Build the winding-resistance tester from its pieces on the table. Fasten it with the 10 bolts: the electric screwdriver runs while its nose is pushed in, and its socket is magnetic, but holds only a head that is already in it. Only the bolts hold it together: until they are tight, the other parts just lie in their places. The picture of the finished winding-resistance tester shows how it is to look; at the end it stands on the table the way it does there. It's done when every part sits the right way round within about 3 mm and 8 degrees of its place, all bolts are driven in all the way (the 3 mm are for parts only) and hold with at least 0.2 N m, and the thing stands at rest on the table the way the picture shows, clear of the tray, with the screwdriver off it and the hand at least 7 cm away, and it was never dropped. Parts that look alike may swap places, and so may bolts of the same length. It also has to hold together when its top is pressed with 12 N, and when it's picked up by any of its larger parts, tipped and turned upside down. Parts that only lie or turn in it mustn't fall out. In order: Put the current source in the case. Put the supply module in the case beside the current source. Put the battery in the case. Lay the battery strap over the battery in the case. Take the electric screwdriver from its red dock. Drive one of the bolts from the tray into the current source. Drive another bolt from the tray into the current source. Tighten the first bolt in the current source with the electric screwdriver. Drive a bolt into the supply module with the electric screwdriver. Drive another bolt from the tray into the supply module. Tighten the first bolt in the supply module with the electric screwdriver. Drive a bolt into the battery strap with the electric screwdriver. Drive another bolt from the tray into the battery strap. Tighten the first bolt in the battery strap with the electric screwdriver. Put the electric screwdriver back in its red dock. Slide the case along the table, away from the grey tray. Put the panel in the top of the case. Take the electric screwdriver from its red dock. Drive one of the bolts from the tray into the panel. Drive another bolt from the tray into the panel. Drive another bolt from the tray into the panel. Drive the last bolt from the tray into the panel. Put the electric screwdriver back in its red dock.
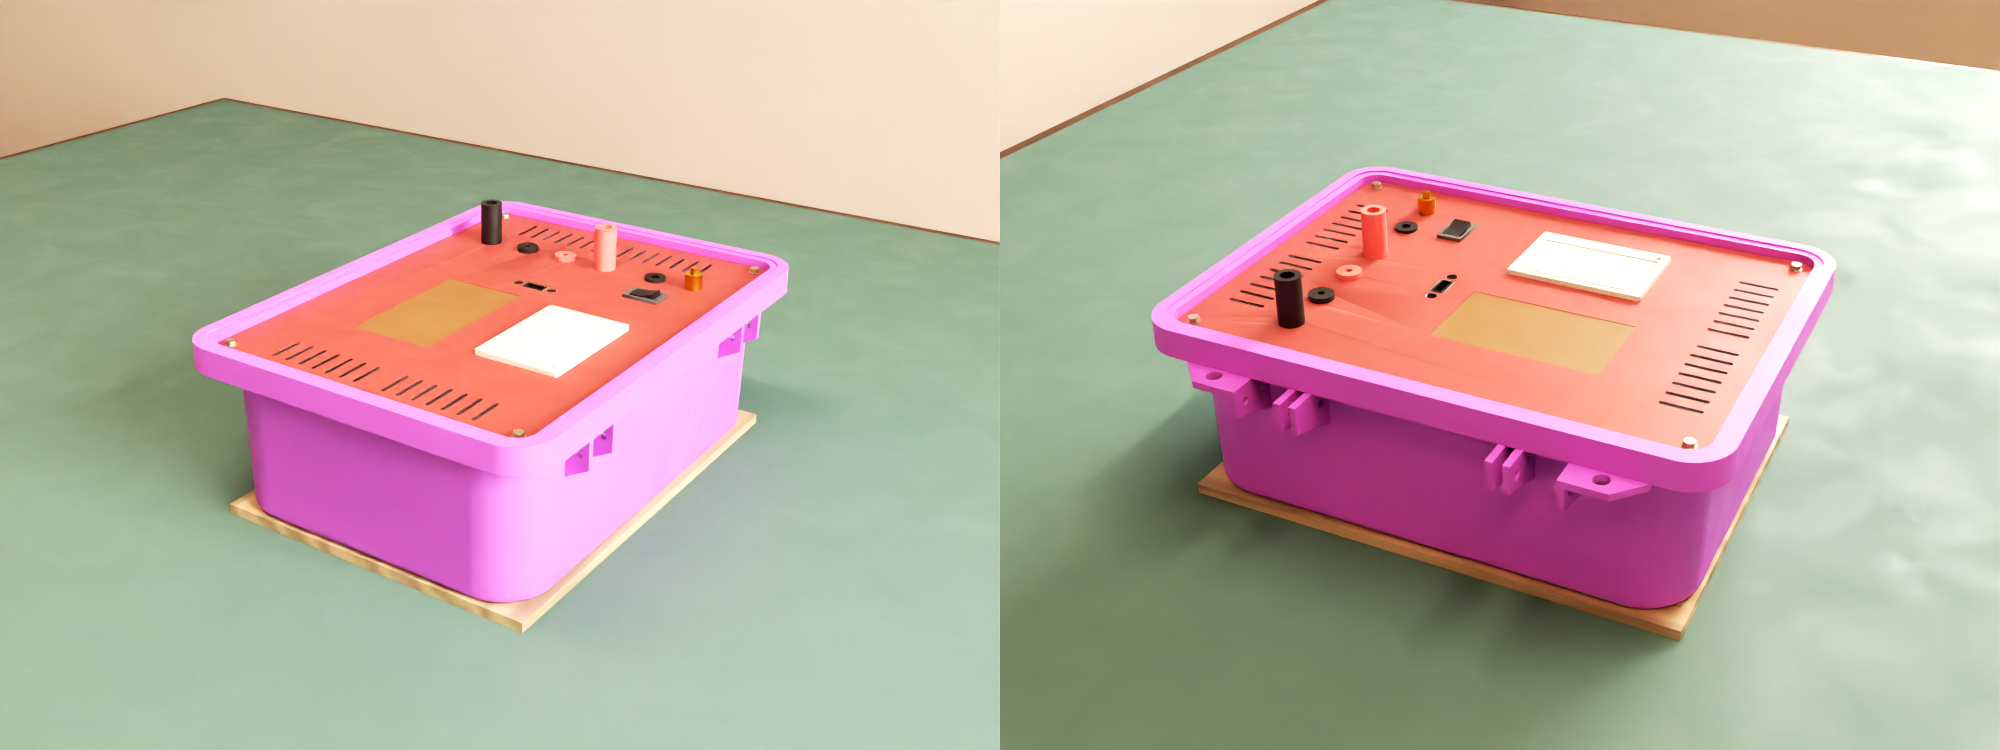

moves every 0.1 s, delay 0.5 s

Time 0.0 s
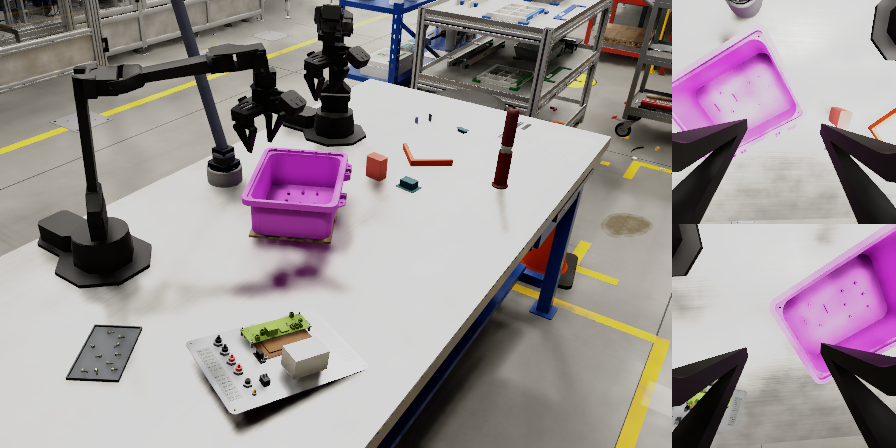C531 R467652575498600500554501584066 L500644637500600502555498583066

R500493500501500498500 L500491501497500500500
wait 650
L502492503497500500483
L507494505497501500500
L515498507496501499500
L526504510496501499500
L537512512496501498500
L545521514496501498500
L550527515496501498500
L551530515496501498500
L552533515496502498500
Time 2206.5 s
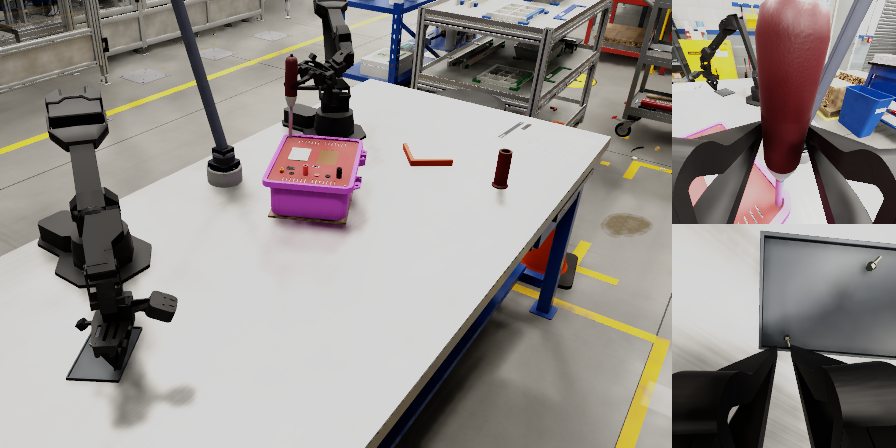C531 R414709461496600500483500599012 L473652674426529440438503578035

hold
hold
hold
hold
hold
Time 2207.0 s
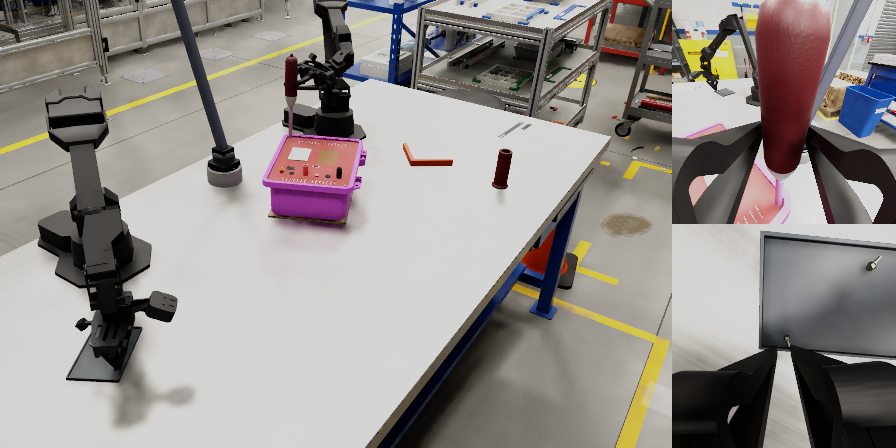C531 R414709461496600500483500599012 L473652674426529440438503578035

hold
hold
hold
hold
hold
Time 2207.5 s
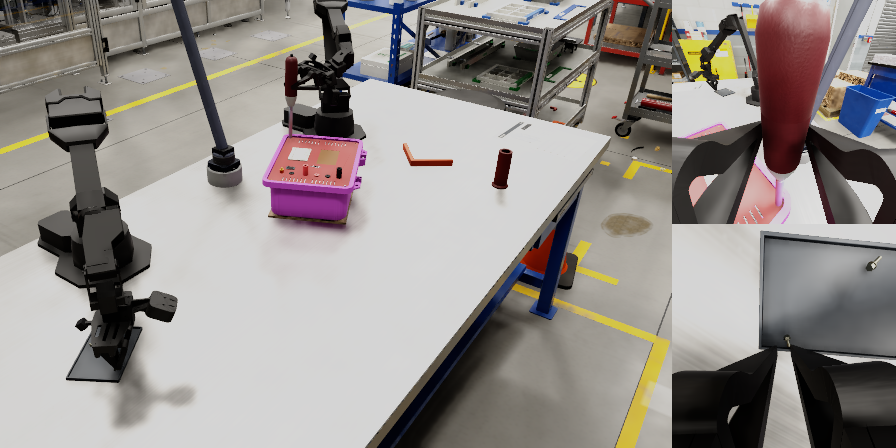C531 R414709461496600500483500599012 L473652674426529440438503578035

hold
hold
hold
hold
hold
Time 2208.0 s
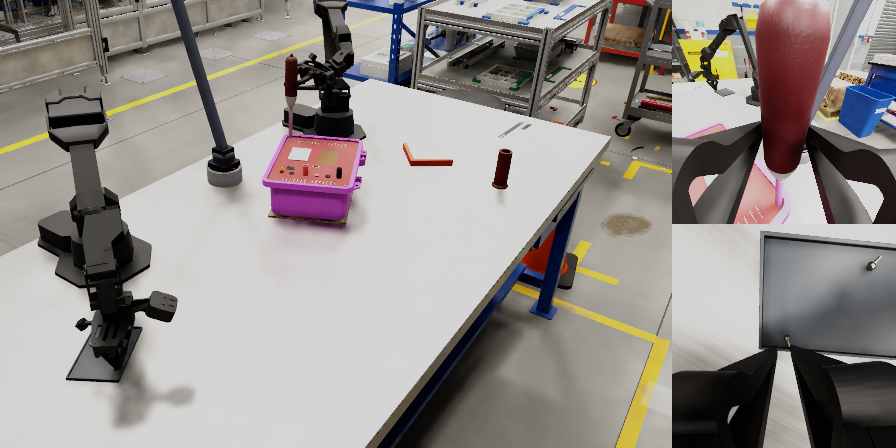C531 R414709461496600500483500599012 L473652674426529440438503578035

hold
hold
hold
hold
hold
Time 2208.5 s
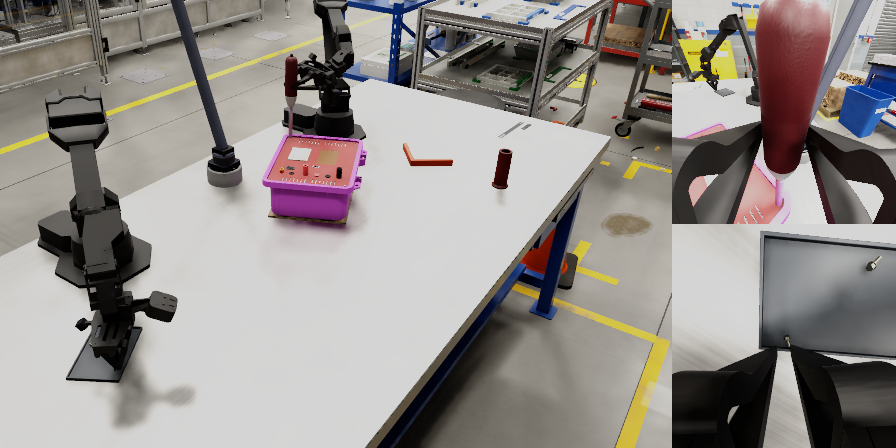C531 R414709461496600500483500599012 L473652674426529440438503578035

hold
hold
hold
hold
hold
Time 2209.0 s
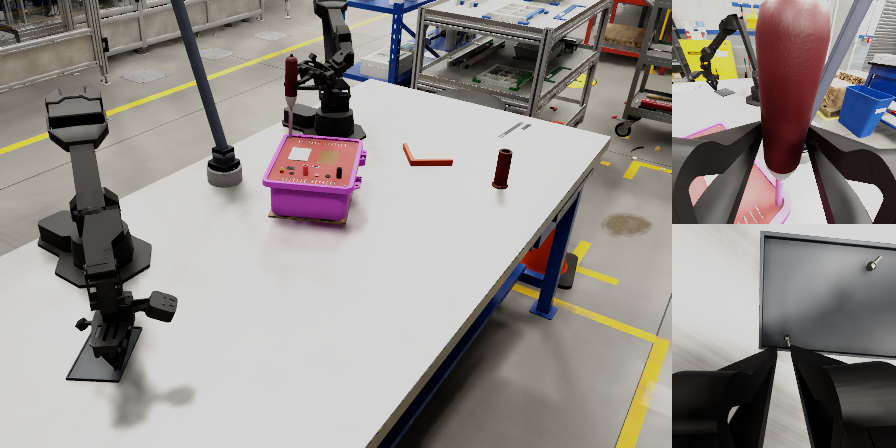C531 R414709461496600500483500599012 L473652674426529440438503578035

L501499500
hold
L501499499
hold
L501499498
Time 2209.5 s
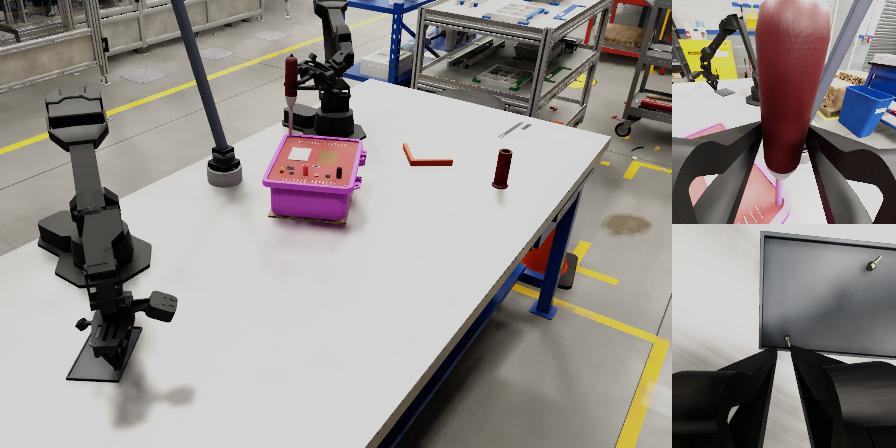C531 R414709461496600500483500599012 L473652674426529440438503578035

hold
hold
hold
hold
hold
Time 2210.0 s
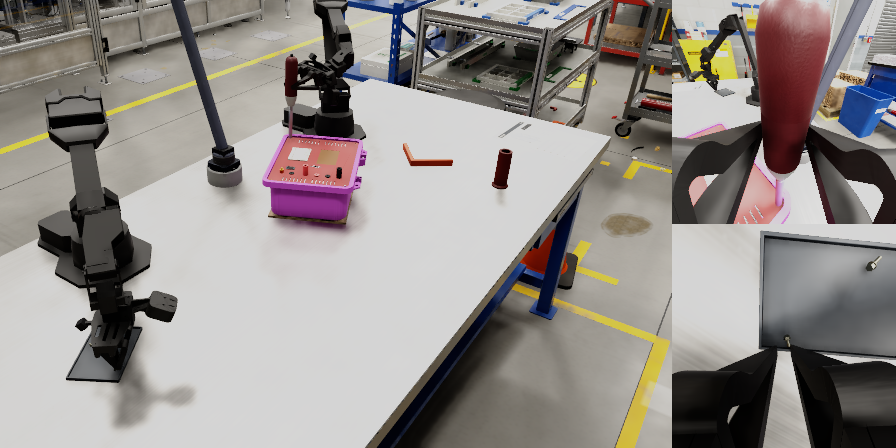C531 R414709461496600500483500599012 L473652674426529440438503578035

hold
hold
hold
hold
hold
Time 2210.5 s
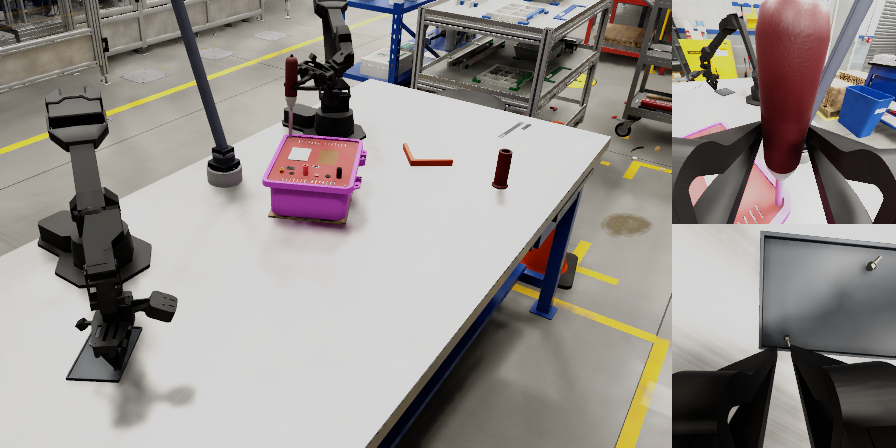C531 R414709461496600500483500599012 L473653674426529440438503578035

hold
hold
hold
hold
hold
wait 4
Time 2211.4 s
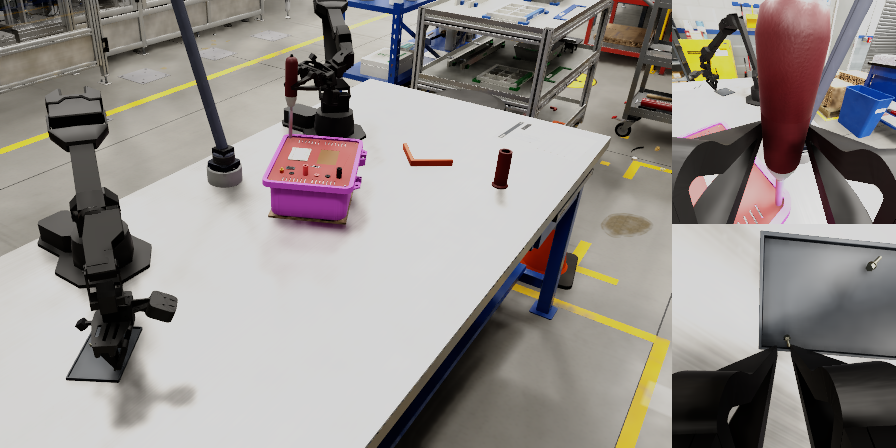C531 R414709461496600500483500599012 L473653674426529440438503578035

hold
hold
hold
hold
hold
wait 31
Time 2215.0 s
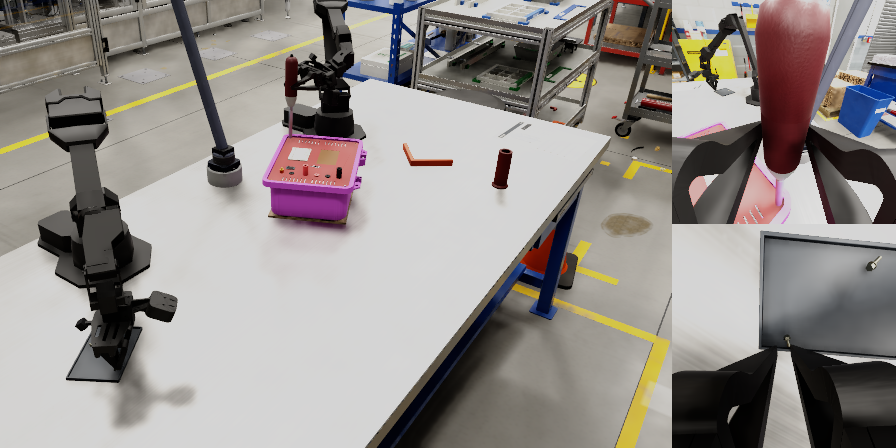C531 R414709461496600500483500599012 L473653674426529440438503578035

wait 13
L501498498
hold
hold
L501498498
hold
L501498497
hold
hold
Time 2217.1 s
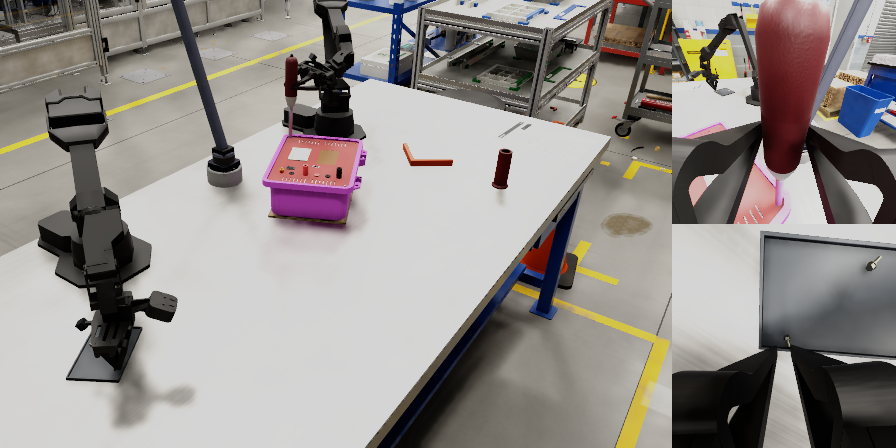C531 R414709461496600500483500599012 L473653674426530440438503578035

L502497498
hold
hold
hold
hold
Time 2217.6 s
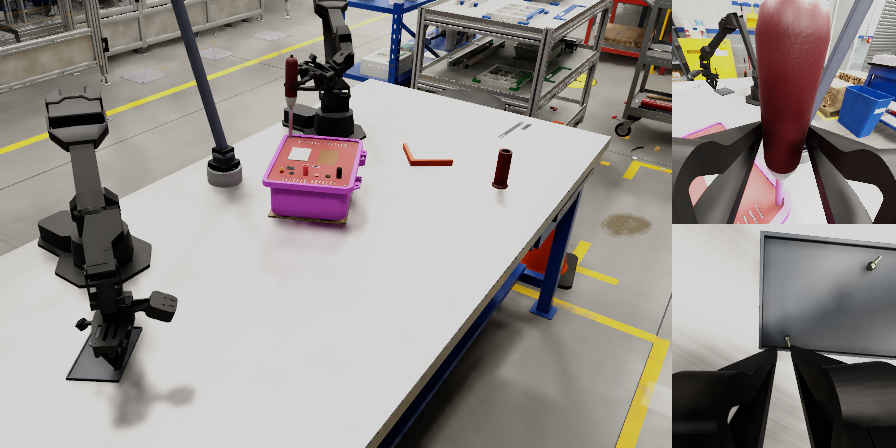C531 R414709461496600500483500599012 L473653673426530440438502578035

hold
hold
hold
hold
hold
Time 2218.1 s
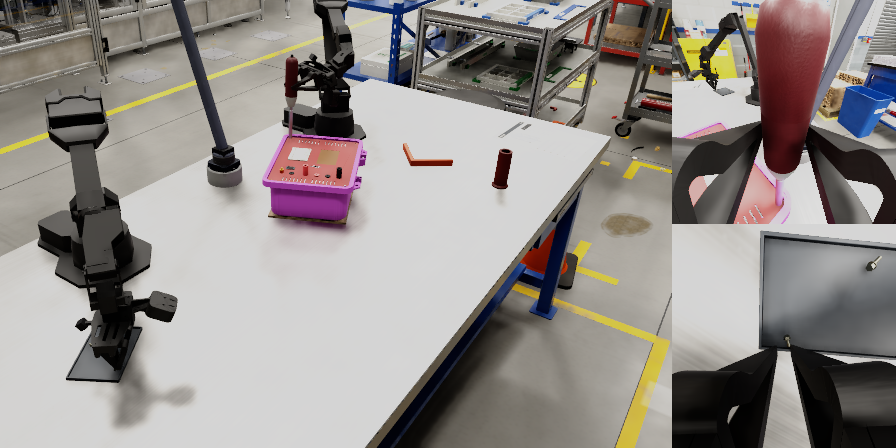C531 R414709461496600500483500599012 L473653673426529440438502578035

hold
hold
hold
hold
hold
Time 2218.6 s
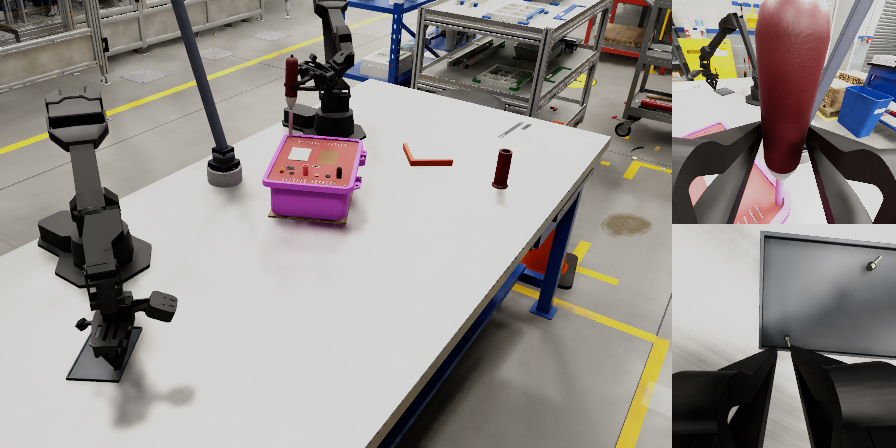C531 R414709461496600500483500599012 L473653673426530440438502578035

hold
hold
hold
hold
hold
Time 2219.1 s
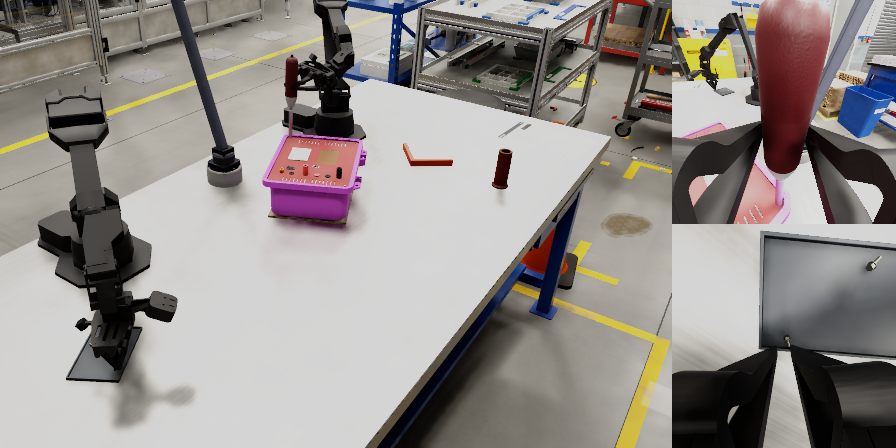C531 R414709461496600500483500599012 L473653673425530440438502578035

hold
hold
hold
hold
hold
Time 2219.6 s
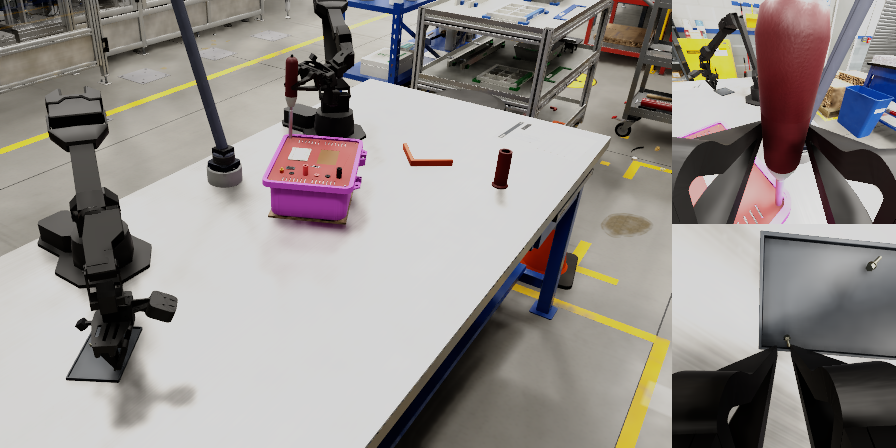C531 R414709461496600500483500599012 L473653673425530440438502578035

hold
hold
hold
hold
hold
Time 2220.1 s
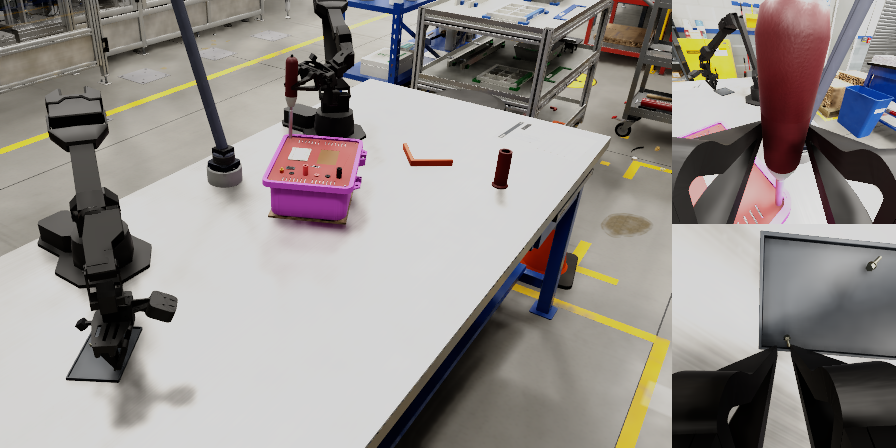C531 R414709461496600500483500599012 L473653673425530440438502578035

hold
hold
hold
hold
hold
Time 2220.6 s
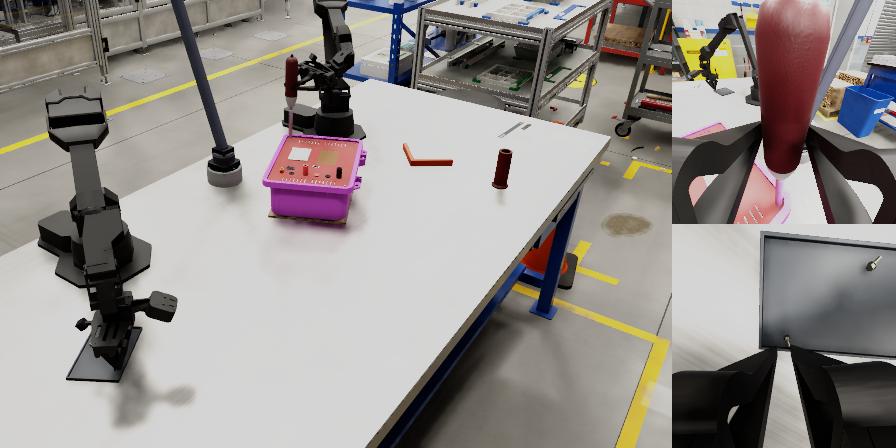C531 R414709461496600500483500599012 L473653673425530440438502578035

hold
hold
hold
hold
hold
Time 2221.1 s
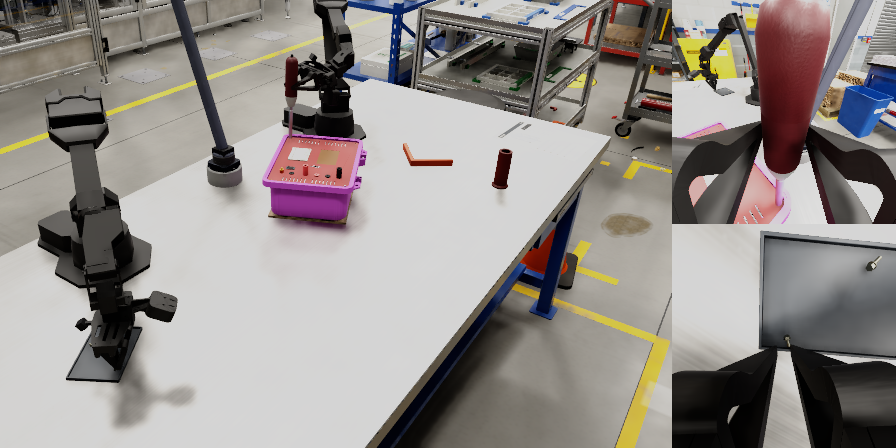C531 R414709461496600500483500599012 L473653673425530440438502578035

hold
hold
hold
hold
hold
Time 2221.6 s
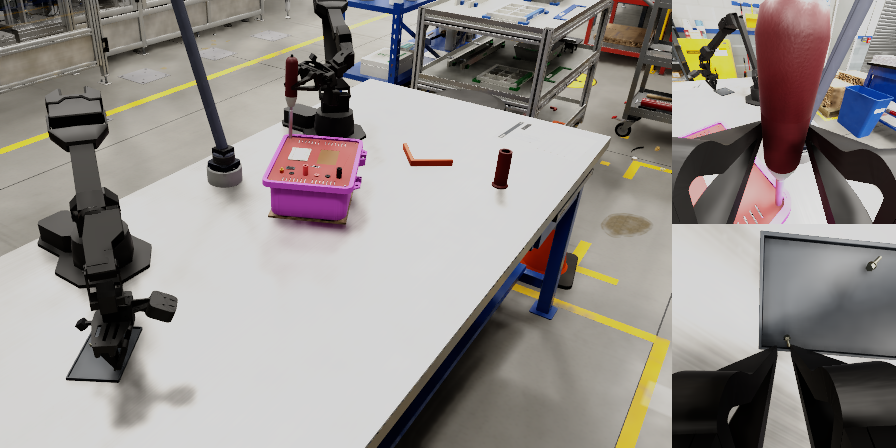C531 R414709461496600500483500599012 L473653673425530440438502578035

hold
hold
hold
hold
hold
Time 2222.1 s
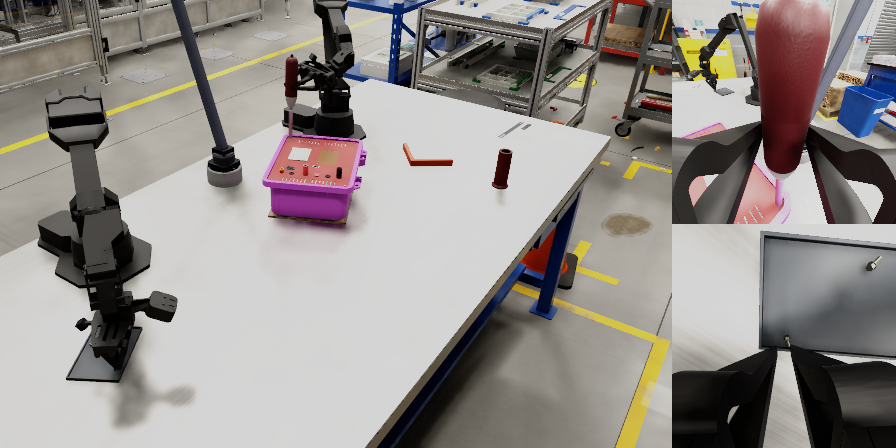C531 R414709461496600500483500599012 L473653673425530440438502578035

hold
hold
hold
hold
hold
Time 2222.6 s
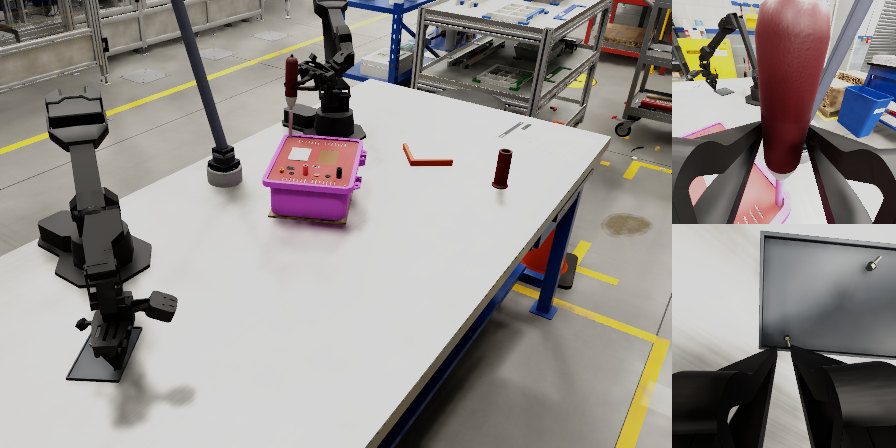C531 R414709461496600500483500599012 L473653673425530440438502578035

hold
hold
hold
hold
hold
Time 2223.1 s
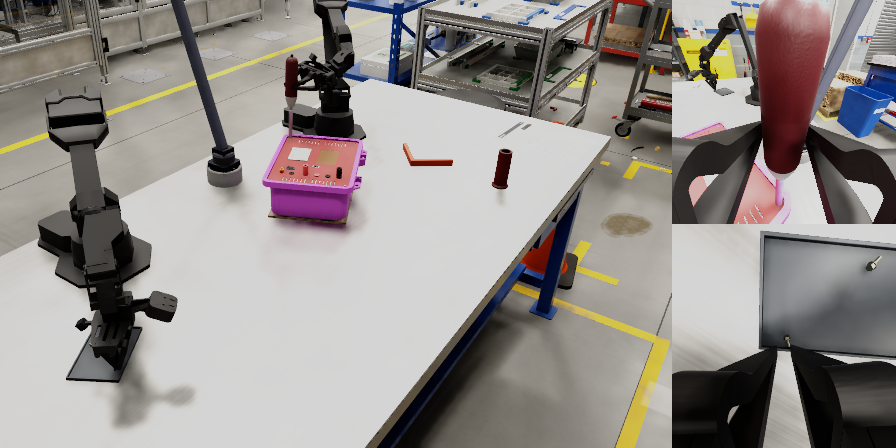C531 R414709461496600500483500599012 L473653673425530440438502578035

hold
hold
hold
hold
hold
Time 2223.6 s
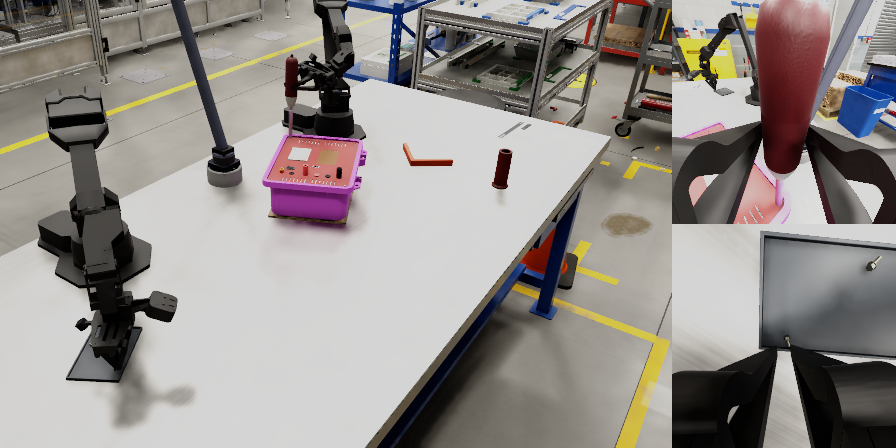C531 R414709461496600500483500599012 L473653673425530440438502579035

hold
hold
hold
hold
hold
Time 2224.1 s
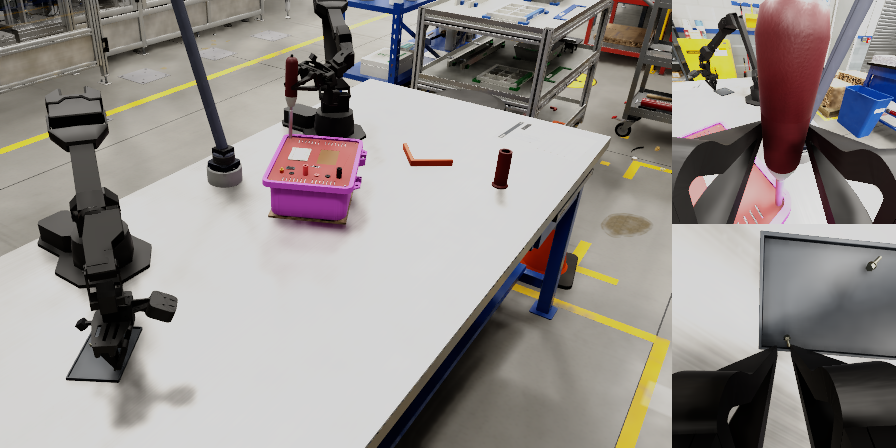C531 R414709461496600500483500599012 L473653673425530440438502579035

hold
hold
L502498497
hold
hold
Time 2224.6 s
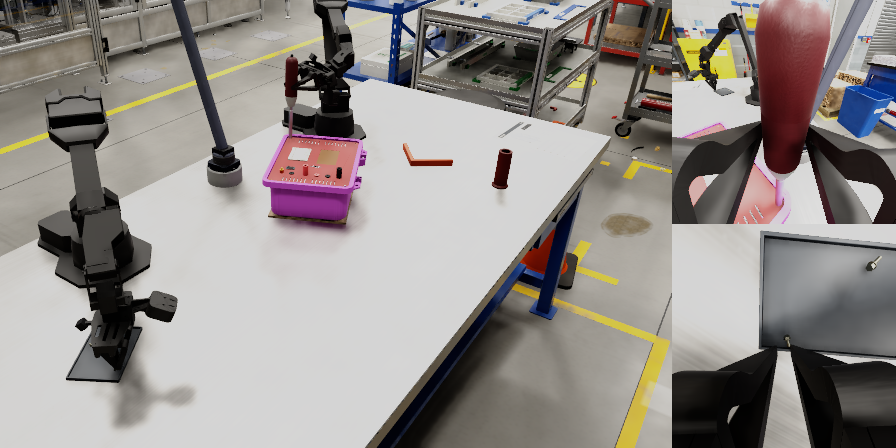C531 R414709461496600500483500599012 L473653673425530440438502579035

hold
L502497497
hold
hold
hold
